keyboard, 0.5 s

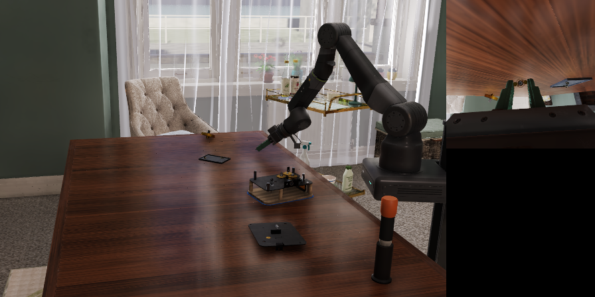R 173 610 2171, -73 64 26, -34 0 -94, 24. Base. Camera 1403, 0 27 96, 100 -1 0

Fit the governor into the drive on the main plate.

> d7 r45 s29 i1 q3 l10 x10
